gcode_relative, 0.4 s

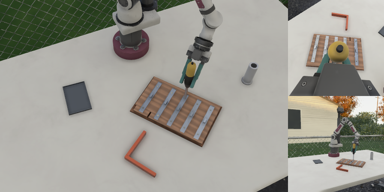R 383 72 141, 36 -52 -78, -81 -58 1, 32. Camera 942 -367 1071, -51 23 -83, 42 91 0

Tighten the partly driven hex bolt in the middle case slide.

G91 G1 X0.7 Y-0.8 Z6.3 A0.2 B-0.2 C2.1 S0.0
